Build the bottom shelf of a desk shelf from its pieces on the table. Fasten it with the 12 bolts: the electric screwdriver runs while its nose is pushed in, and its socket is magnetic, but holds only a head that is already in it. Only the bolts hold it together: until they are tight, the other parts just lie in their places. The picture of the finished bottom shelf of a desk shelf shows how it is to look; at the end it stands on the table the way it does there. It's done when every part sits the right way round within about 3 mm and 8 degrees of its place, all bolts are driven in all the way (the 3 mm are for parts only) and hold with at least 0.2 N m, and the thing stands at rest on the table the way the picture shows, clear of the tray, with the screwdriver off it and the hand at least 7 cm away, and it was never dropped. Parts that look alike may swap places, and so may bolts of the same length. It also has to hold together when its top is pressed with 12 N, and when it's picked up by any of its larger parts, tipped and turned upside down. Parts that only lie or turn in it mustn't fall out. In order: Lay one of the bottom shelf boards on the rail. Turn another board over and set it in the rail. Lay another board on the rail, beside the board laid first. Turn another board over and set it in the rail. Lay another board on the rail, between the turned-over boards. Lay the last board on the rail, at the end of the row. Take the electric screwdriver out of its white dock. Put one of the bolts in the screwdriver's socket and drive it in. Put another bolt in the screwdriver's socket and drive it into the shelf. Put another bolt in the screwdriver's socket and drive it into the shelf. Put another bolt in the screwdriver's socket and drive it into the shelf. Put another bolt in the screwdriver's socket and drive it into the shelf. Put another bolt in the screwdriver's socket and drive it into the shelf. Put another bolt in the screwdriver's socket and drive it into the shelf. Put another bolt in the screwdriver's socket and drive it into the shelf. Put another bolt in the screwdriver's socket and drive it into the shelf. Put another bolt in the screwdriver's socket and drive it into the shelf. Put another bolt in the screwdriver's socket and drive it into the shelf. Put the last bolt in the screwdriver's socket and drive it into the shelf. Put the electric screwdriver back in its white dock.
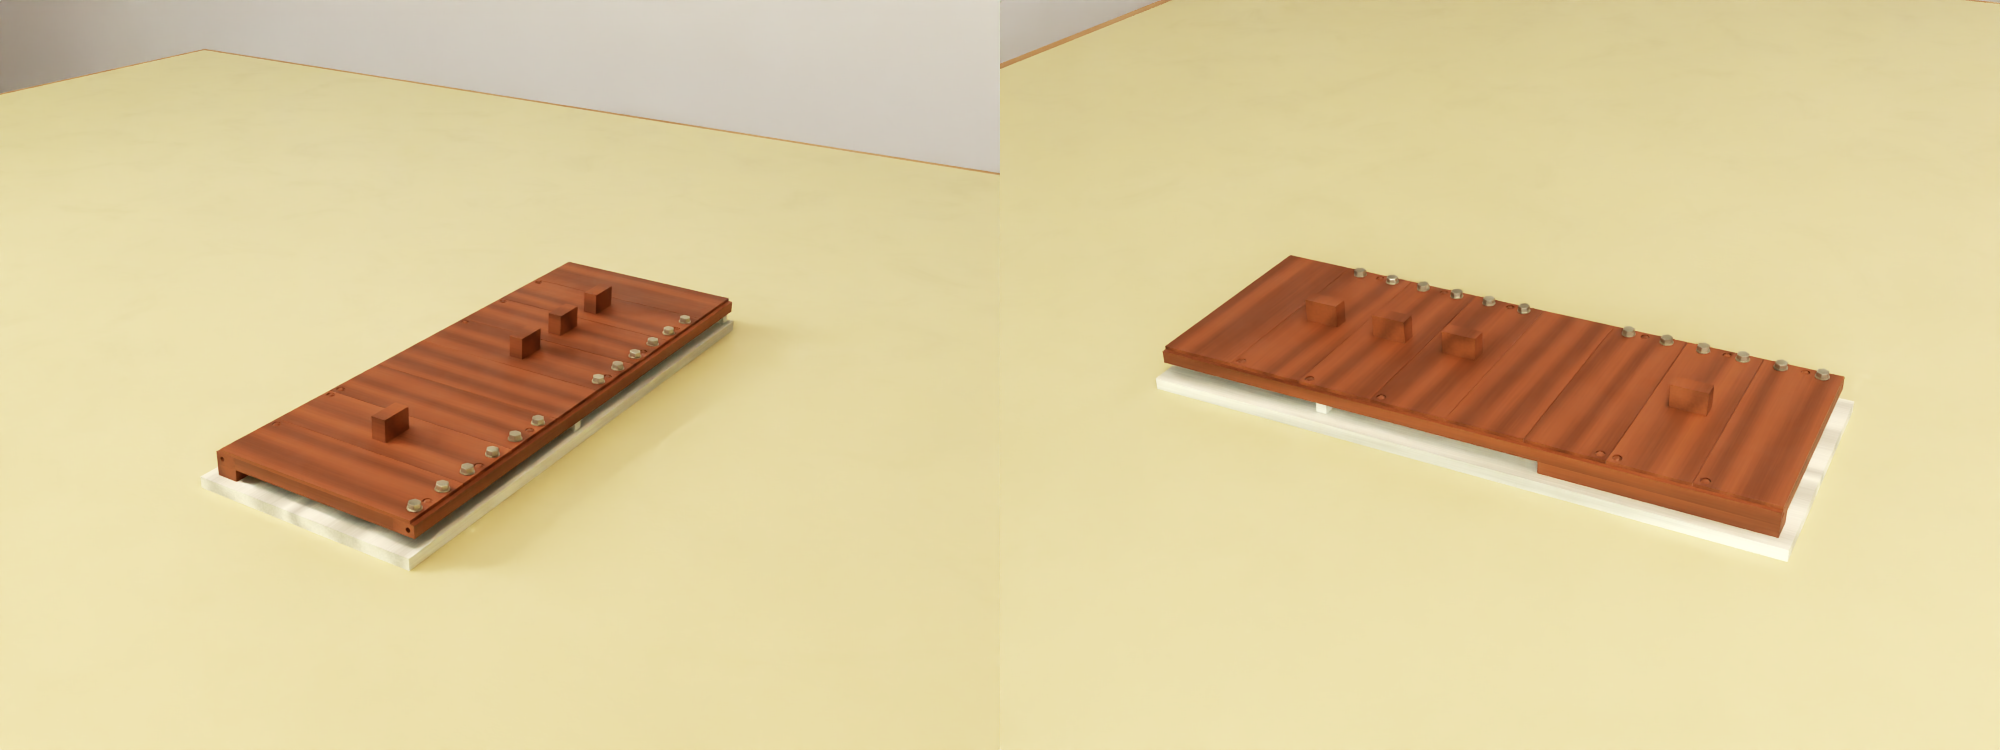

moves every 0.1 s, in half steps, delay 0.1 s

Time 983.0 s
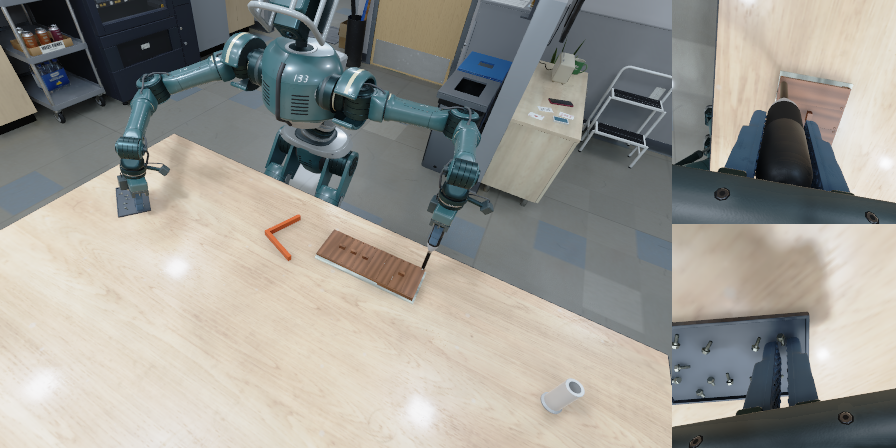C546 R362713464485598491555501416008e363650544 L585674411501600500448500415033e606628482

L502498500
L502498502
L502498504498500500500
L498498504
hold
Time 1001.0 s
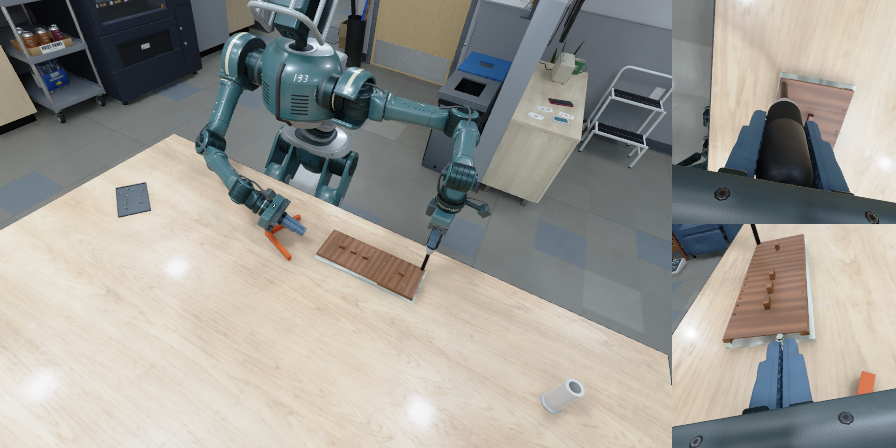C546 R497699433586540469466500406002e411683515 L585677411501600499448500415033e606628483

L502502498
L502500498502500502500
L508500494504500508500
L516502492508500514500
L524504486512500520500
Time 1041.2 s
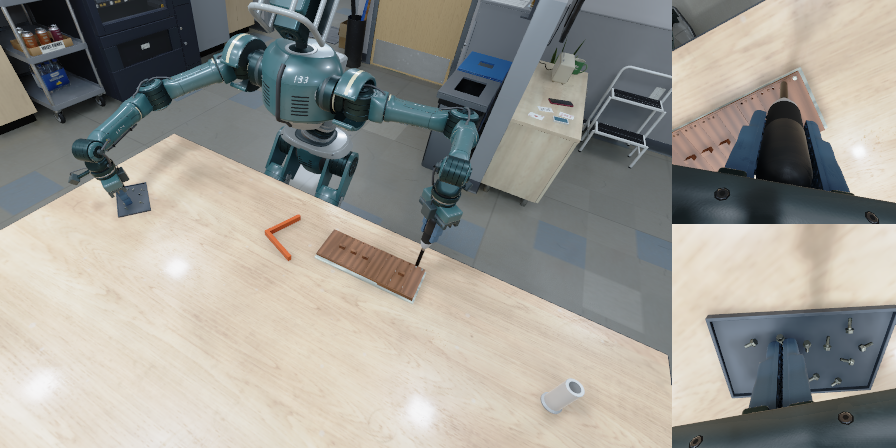C546 R351713470515598510442500582002e367650535 L581675414501600500537500407033e606629484

L498498500
L498498498
L498498496
hold
L500498500
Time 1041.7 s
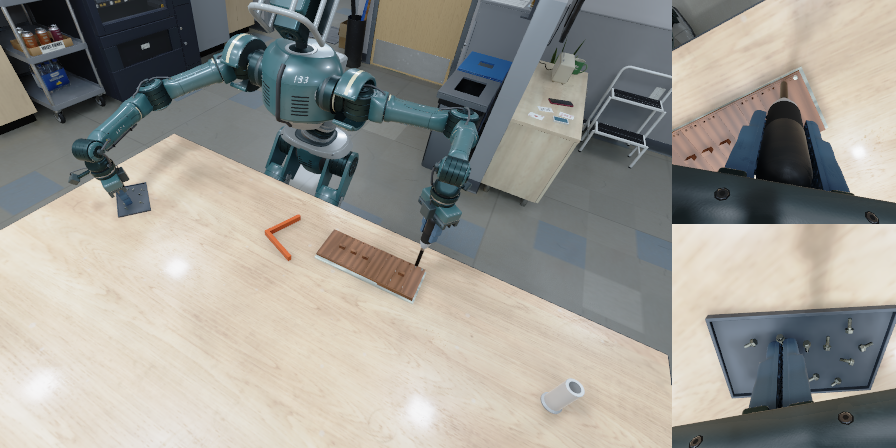C546 R351713470515598510442500582002e366650535 L581675414501600500537500407033e606629483

hold
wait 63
R500502500
R500494500 L500500502
R502482500 L500502502
R516470494498494498500 L500502502
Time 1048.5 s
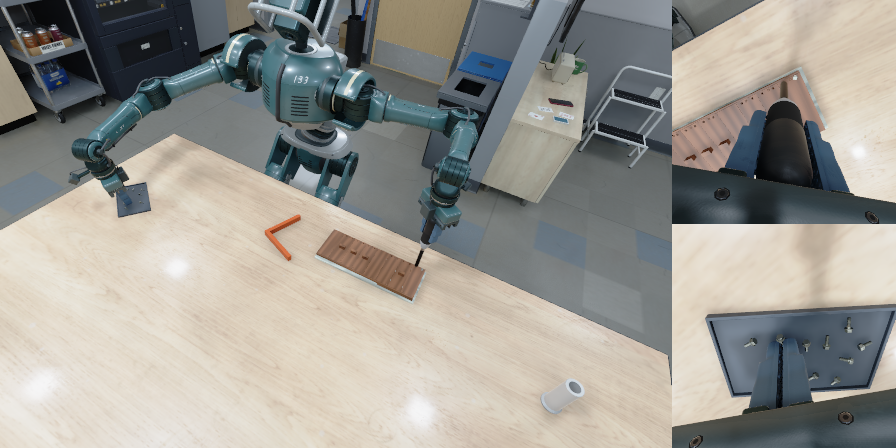C546 R351711470514598511442500582002e366650535 L581675414501600500537500407033e606629483

R534466488494488492500 L500502500
R560472483490476486500 L500504500
R586480477486466480500 L500506502
R600484475482462478500 L500508502
R602482475480460480500 L500510500
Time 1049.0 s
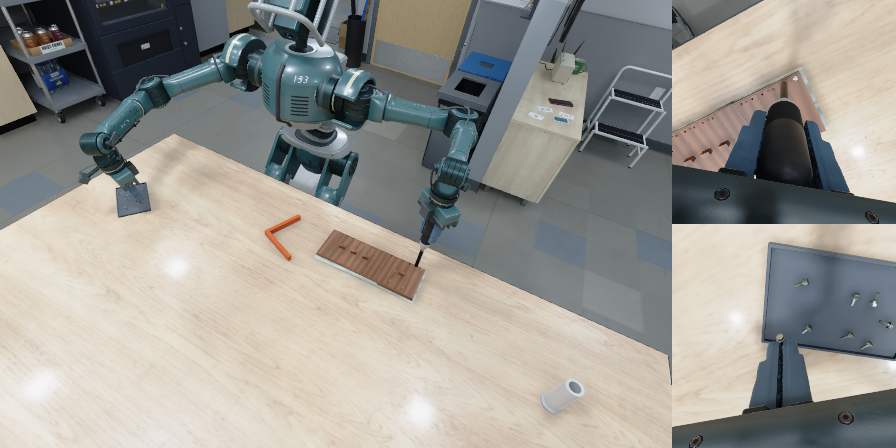C546 R369704465526597505425516565002e366650536 L581676414501600499537499407033e607629484

R602482475478460480500
R604482473476462480500 L500510500
R602484473476462480500
R602486477474462482500 L500510500
R604488475472464482500
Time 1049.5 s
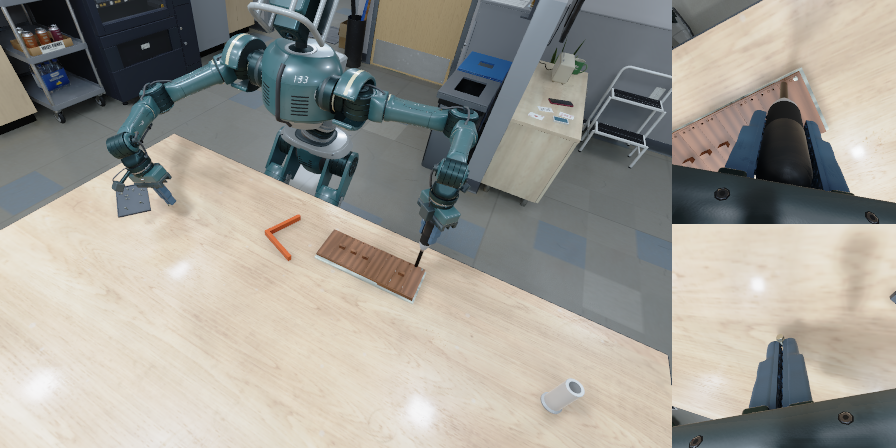C546 R397700458542591497413541527002e368655534 L581677414501600500537499407033e606629484

R606490475470464484500
R604492471470464484500
R602492471470466486500
R604490471466466486500
R602490475464468486500 L502508500
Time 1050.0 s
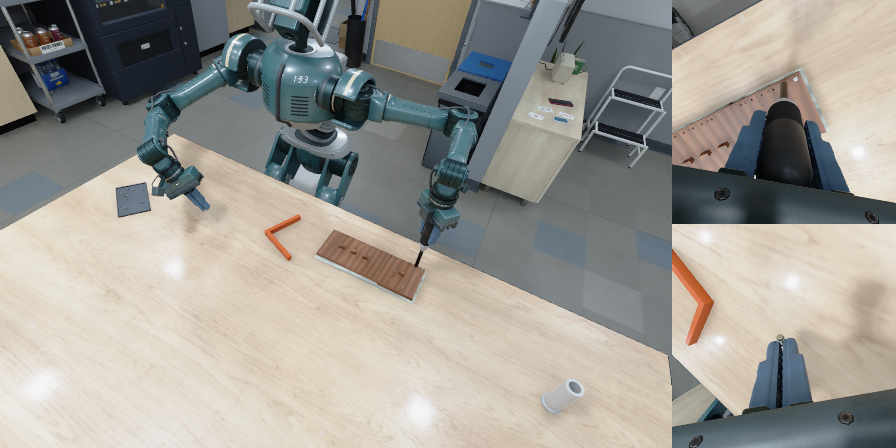C546 R423697451556582489417555488002e373660530 L581677414501600500537499407033e606629484

R602492473464470486500
R602494471464470488500
R598496471462470490500 L500510500
R598498473460472490500
R600500471460474490500
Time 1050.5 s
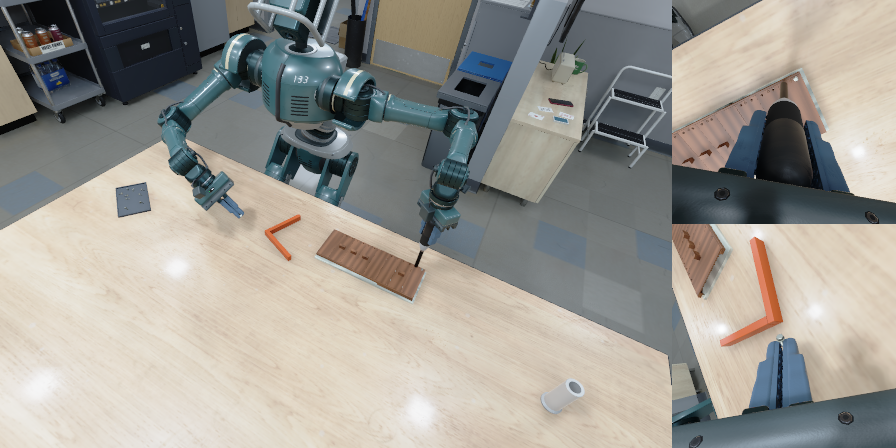C546 R451696444569570481433552446002e382668523 L581677414501600500537499407033e606629484

R602504471458476491500
R602506471458476491500
R600508471458478491500
R600510473456480491500
R598510475456482493500e570530487 L500510500
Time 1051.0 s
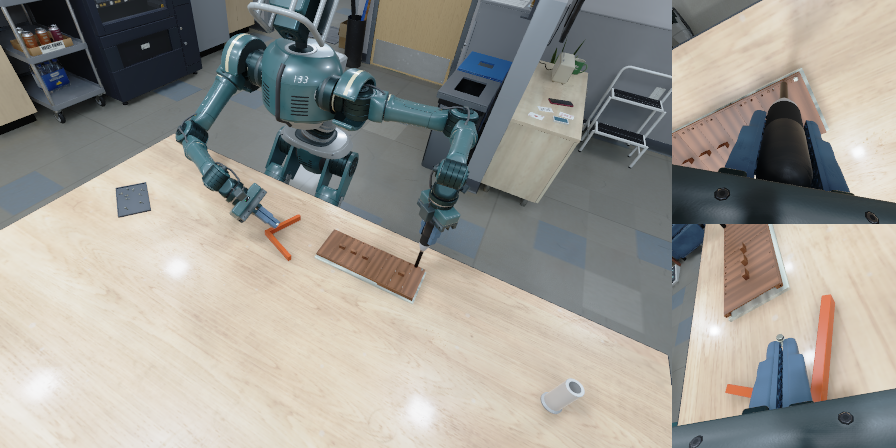C546 R482697435581552473455526415002e400678515 L581677414501600500537499407033e606629484

R588510477458484495500 Le500504500
R578508479464486496500e562518491
R554506485474492498500 Le500506500
R532502490484496498500e526502496
R514504496492498500500 Le500506500
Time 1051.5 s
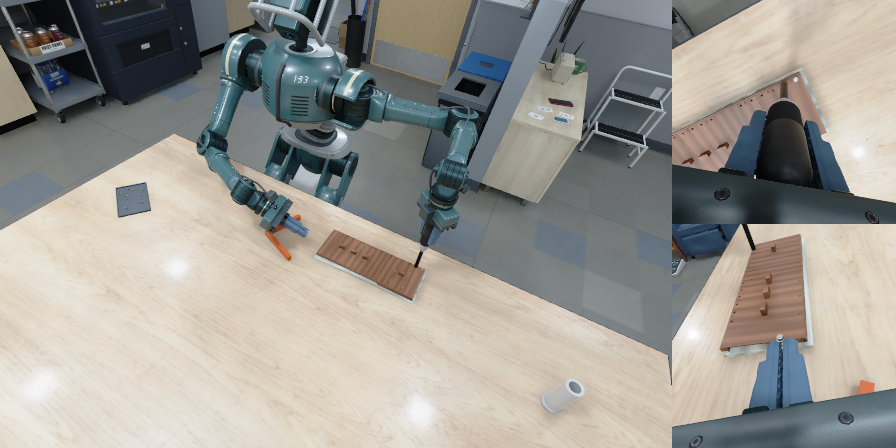C546 R499699431585542469465502406002e413682513 L581678414501600500537499407033e606628484

Re506496500
Le500506500
R500500498e502496500
Le500506500
hold
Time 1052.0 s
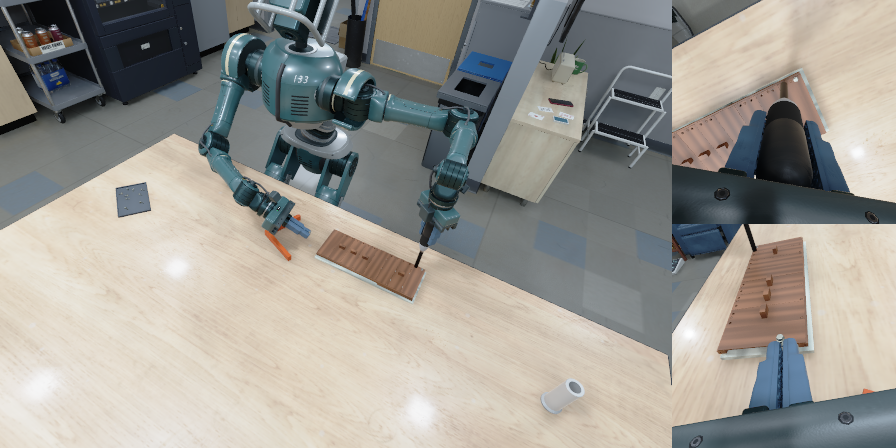C546 R500698430586541468466500406002e415682513 L581677414501600500537499407033e606629484

hold
hold
hold
hold
hold
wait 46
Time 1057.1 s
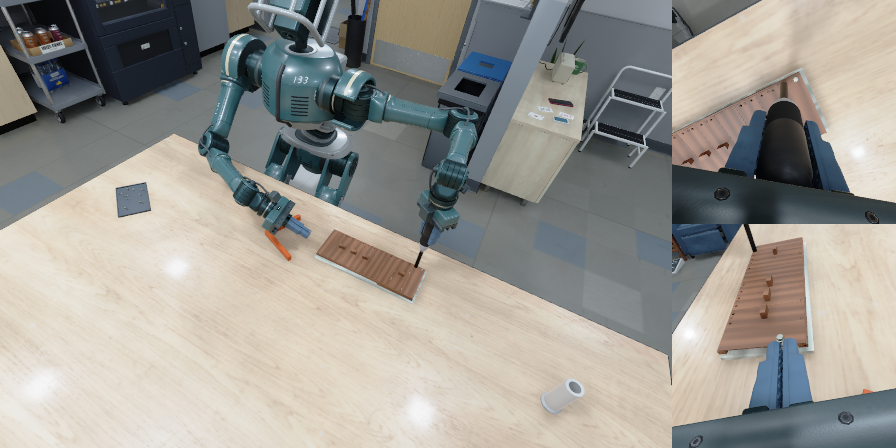C546 R500698430586541468466500406002e415683513 L581677414501600500537499407033e606629483

hold
L500506500
L502504500
L502500498502500502500
L508500496504500506500
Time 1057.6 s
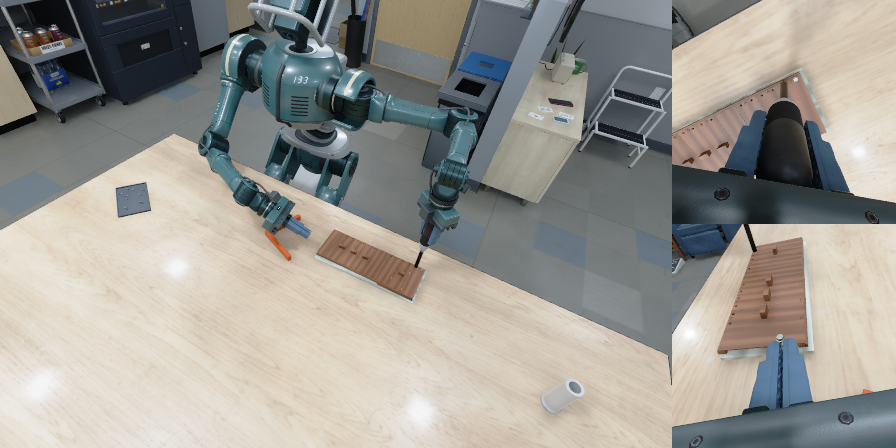C546 R500698430586541468466500406002e415683513 L581677414500600500537500407033e606629483

L516502490508500514500
L524504486512500520500
L530506484516502524500
L532510484516502526500
L532512482516500528500
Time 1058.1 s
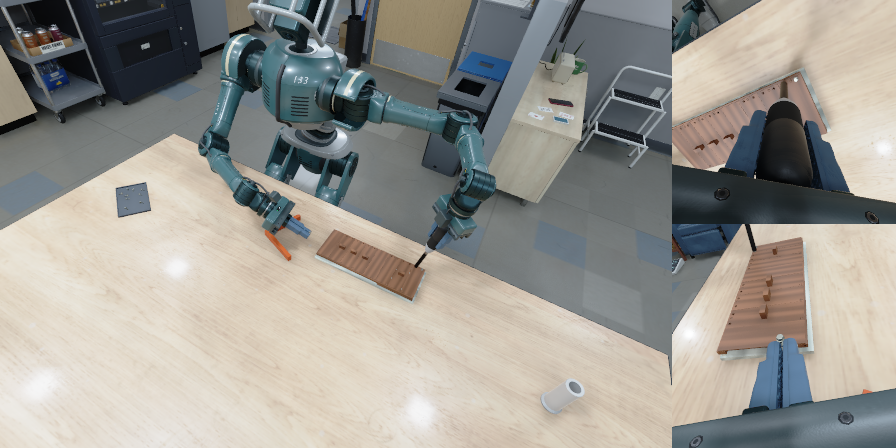C546 R500698430586541468466500406002e415683513 L587677410480597511535518408033e604630478

L528512484516500524500
L522512486514500518500
L514506492508500512500
L508498496504502506500
L504484498500502500500
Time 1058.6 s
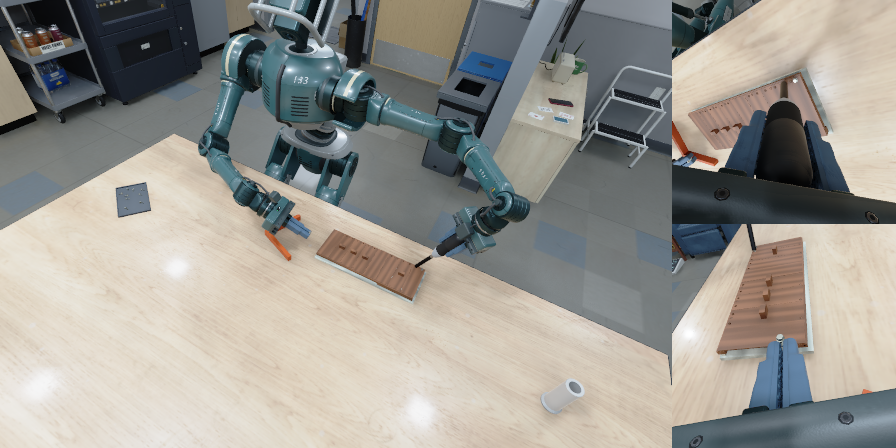C546 R500699430586541468466500406002e415683513 L593679407464591521531533411033e600630469

L498468502
L478460510494504496500
L448464519486508496500
L424468527482512496500
L412468533480516498500
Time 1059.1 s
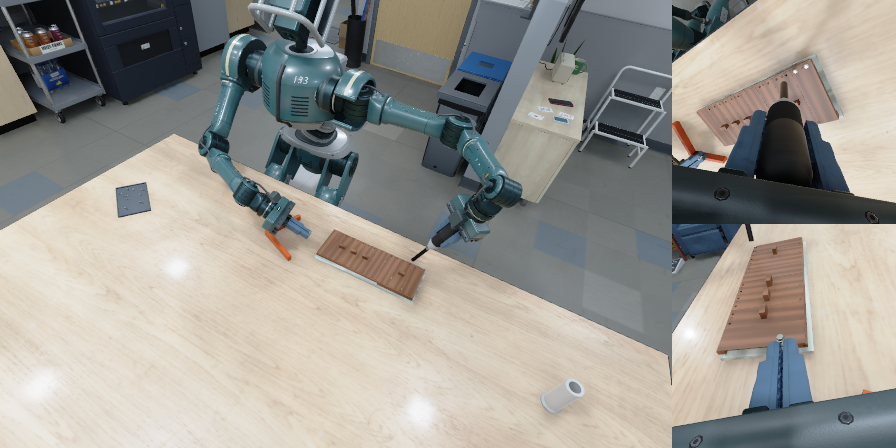C546 R500698430586541469466500406002e415683513 L583670411469594514527523406033e604630476

L406472537480518496500e516506534
L402476539480518496500
L402478537482518496500
L404478535482518494500
L406480535480518494500
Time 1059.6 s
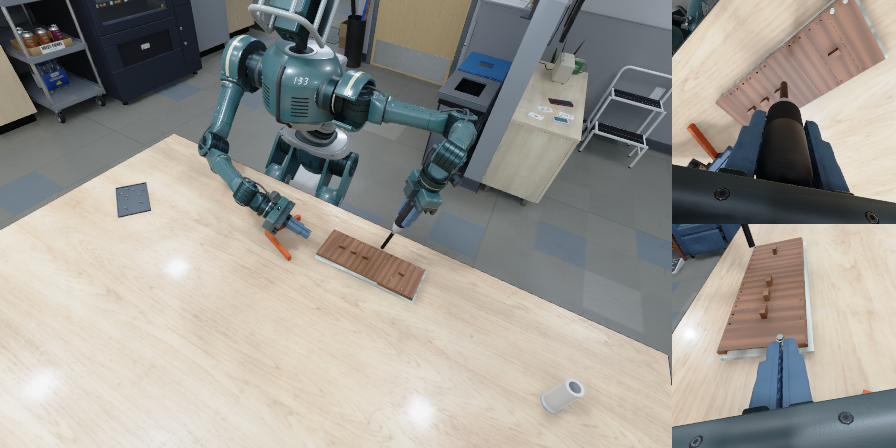C546 R500698430586541468466500406002e414683512 L557664420476597501511504401033e606630482

L404482537480518494500
L404482537482518492500
L404480535482518492500
L404480535482518490500
L406484535482518490500
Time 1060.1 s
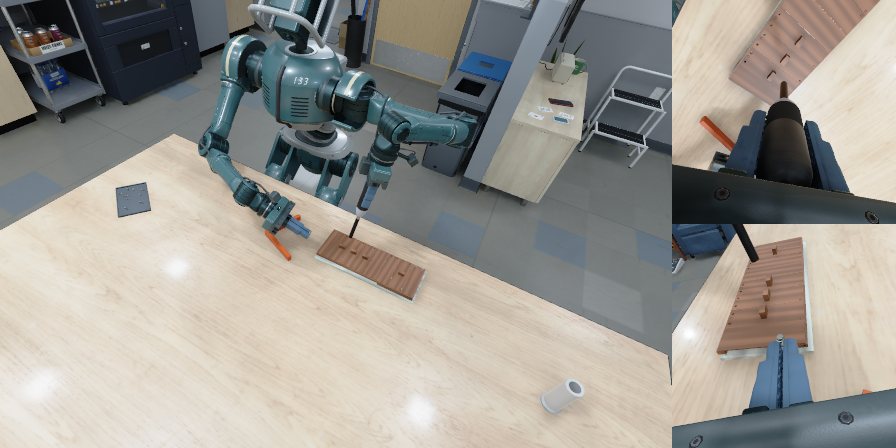C546 R500698430586541468466500406002e414683512 L531659430484598487493485401033e601630472

L406490535484518490500e449490421
L404492535484518490500
L412494531484516490500e427482417
L432500523488512492500
L458506513494508494500
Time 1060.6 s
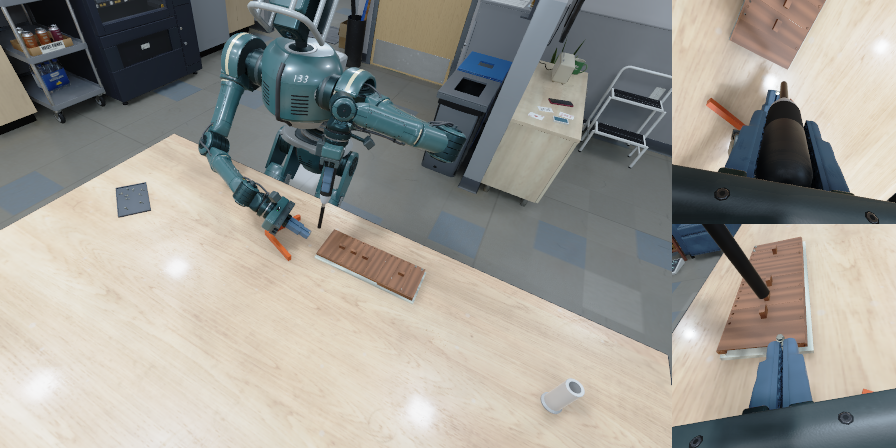C546 R500698430586541468466500406002e415682513 L507658438491596474477473407033e584626451

L484512506498504498500
L498510502
hold
hold
hold
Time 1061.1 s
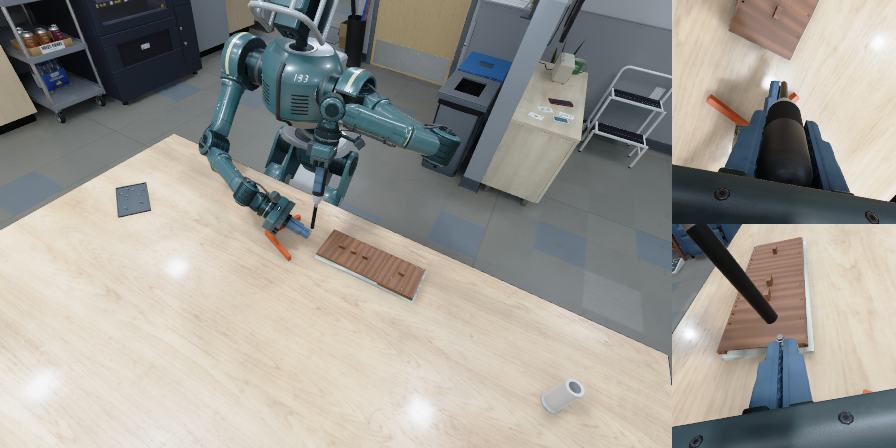C546 R500698430586541468466500406002e415682513 L505660439491596474475472407033e582627449

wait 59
L500500500
L500504500500502500500
L500508500500504502500
L498514502500506502500
L498516502500506502500
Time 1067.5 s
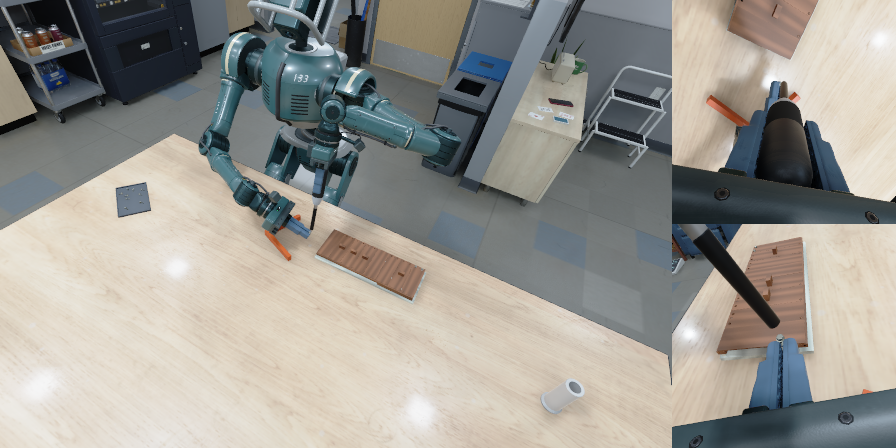C546 R500698430586541468466500406002e415682513 L505662439489596474473472408033e583628450

L498512502498506502500
L500508500498506500500
L500504498500506498500
L498500496500506498500
L496498494502504496500
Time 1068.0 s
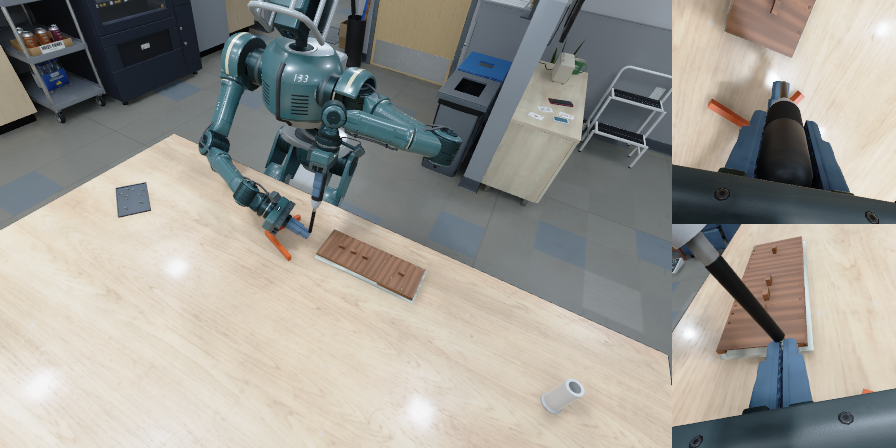C546 R500699430586541468465500406002e415682513 L505665439488596474467472410033e584628451

L494496490506504496500
L494494482514504494500
L492494476520504492500
L490496472522504490500
L488498472522502490500
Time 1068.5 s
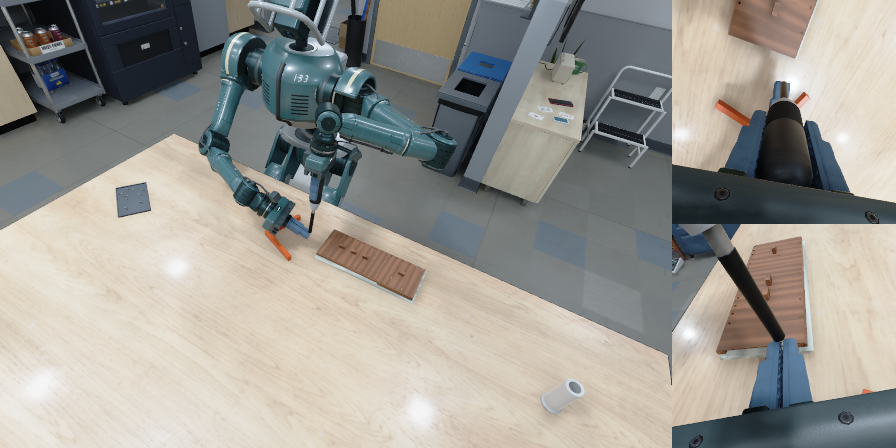C546 R500699430585541468465500406002e415682513 L503663434494599490463489408033e578628446

L492498478516496494500
L496500488510488496500
L498500494504480498500
L500500498500474500500
L500500500500472500500
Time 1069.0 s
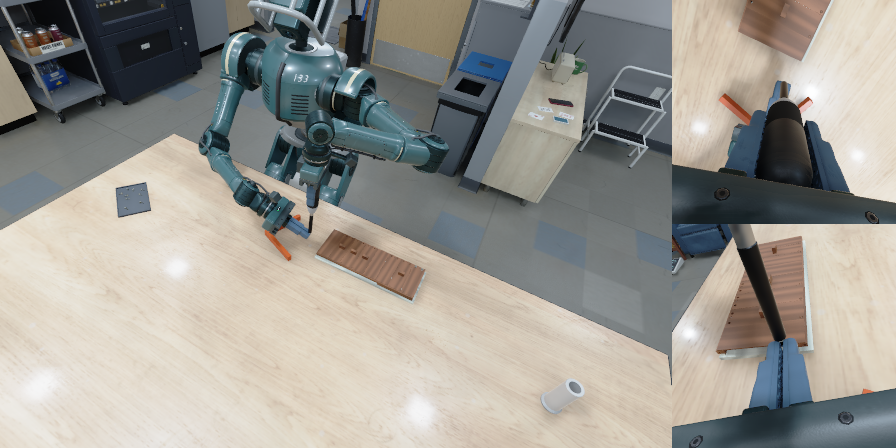C546 R500699430586541468465500406002e415682513 L502663431498600500475500403033e574628443

L500500502500472500500
R498498500500500498500 L500500500500474500500
L500500500500474500500
L500498500500472500500
L500498502500474500500
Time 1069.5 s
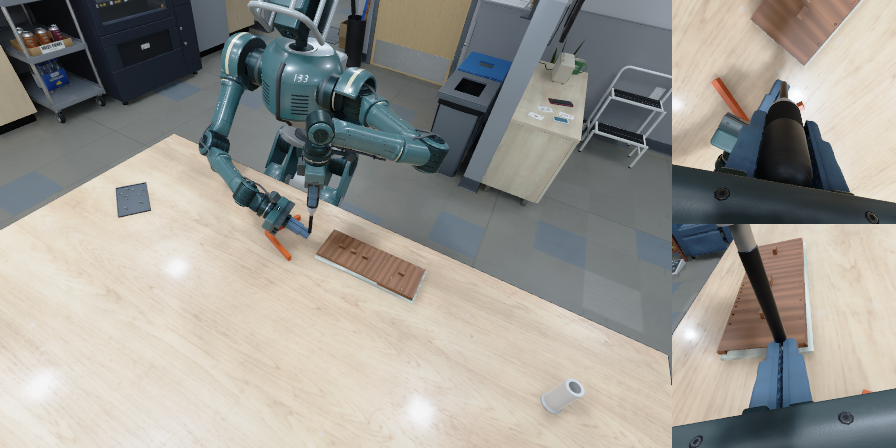C546 R500698430586540469466500406002e415682513 L501663431497600500501500400033e574629443

R500500502 L500498500500476500500
L500500500502482500500
L500500500500494500500
hold
L500500500500502500500
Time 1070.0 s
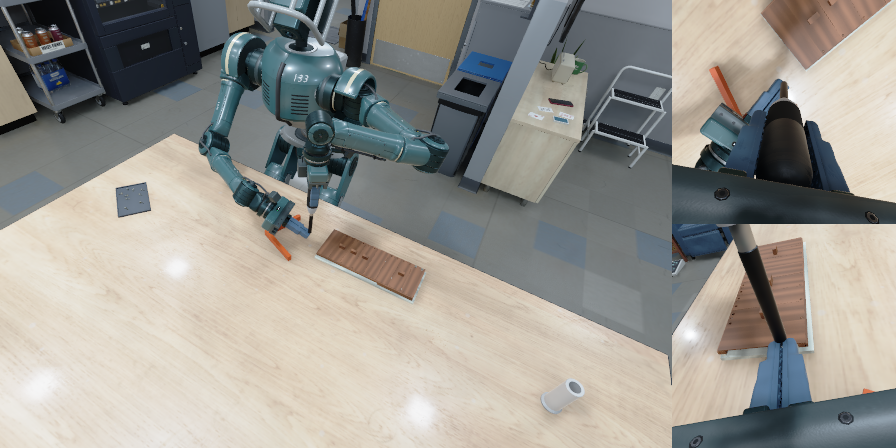C546 R500698430586540468465500406001e415682513 L501663431497600500513500401033e574629443

L500500500500502500500
hold
L500498500
hold
hold
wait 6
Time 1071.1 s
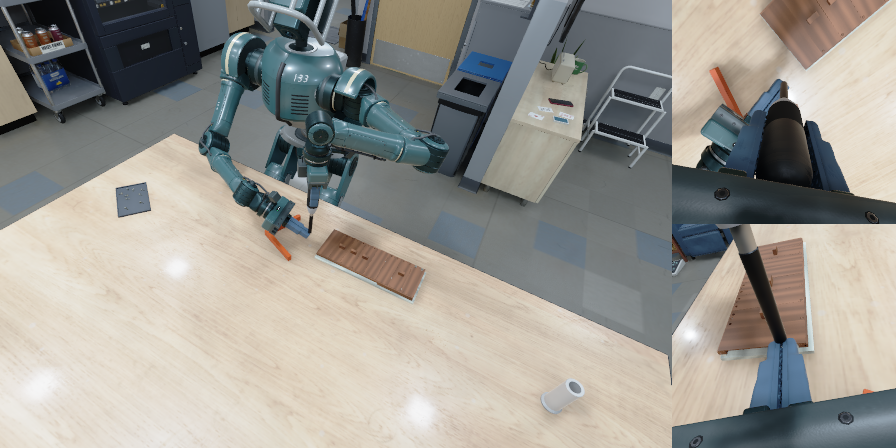C546 R500698430586540468465500406001e415682513 L501664431497600500512501401033e574629443

hold
hold
hold
hold
hold
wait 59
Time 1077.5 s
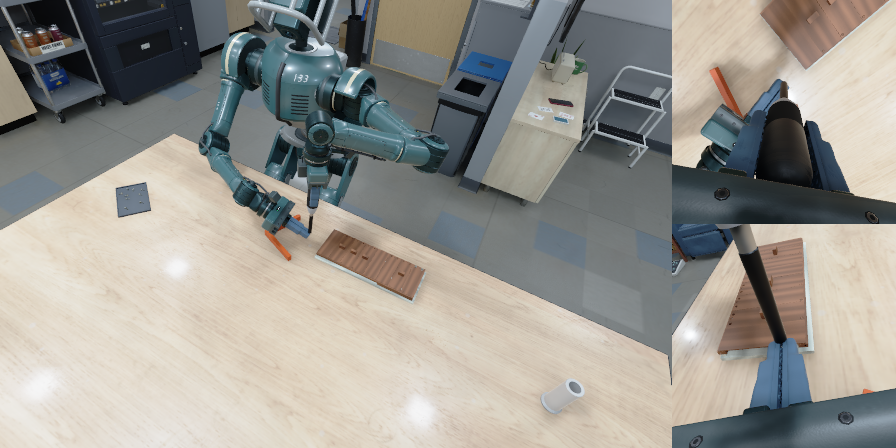C546 R500698430586540468466500406001e415682513 L501664431497600500512501401033e574629443

hold
hold
hold
hold
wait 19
R500500500500500500514
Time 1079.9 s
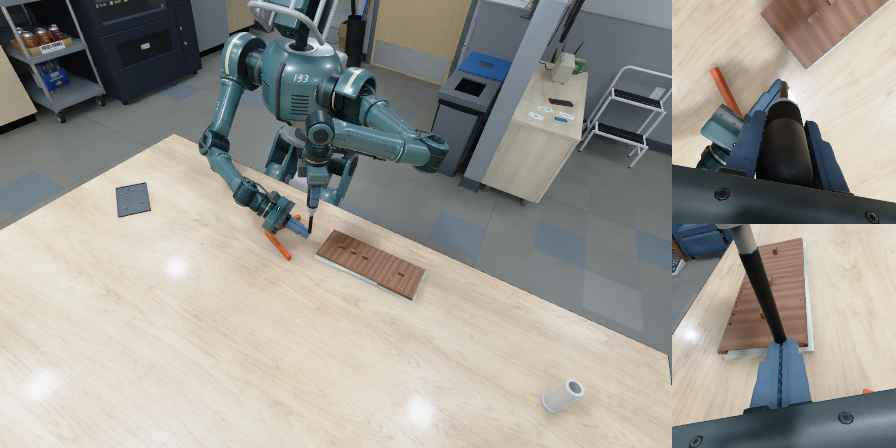C546 R500698430586540468465500406001e415682513 L501664431497600500512501401033e574629443

R500500500500500500508
hold
hold
R498500500 L500496500
R490496504 L500492500
R478494508502500500500 L508486498
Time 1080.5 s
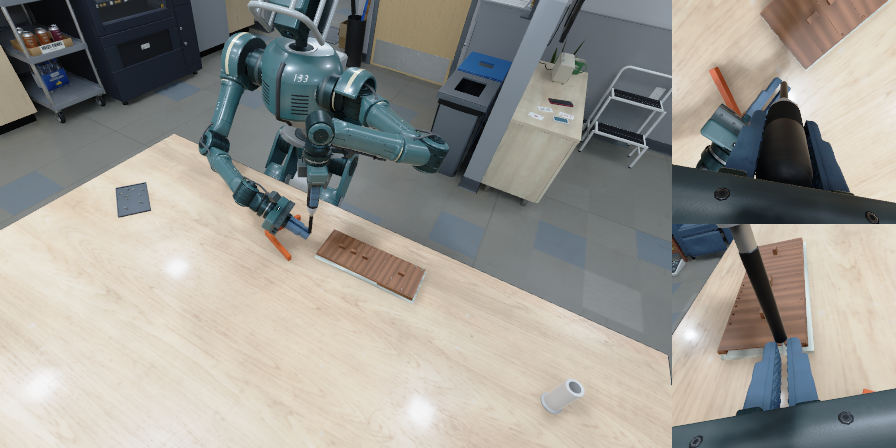C546 R500698430586540468466500406008e415682513 L501663431497600500512500401033e574629443

R464492512506502500500 L530482494
R450490515514506500500 L556480491
R432488517530514498500 L578482487500498498500
R420486515544522499500 L590486483
R416488517552526499500 L594490481
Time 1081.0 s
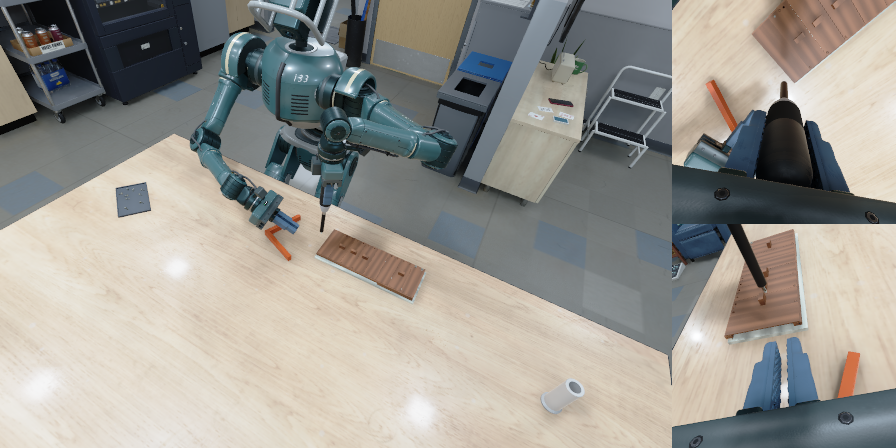C546 R488696434584544469460512409008e405681517 L512659429498600500513500401033e582628449

R416488519554530499500 L594494481
R416490519554532499500 L592500481500498498500
R414492517554532499500 L592504483
R412492517554536499500 L594508483500498498500
R412492517550538501500 L594510481
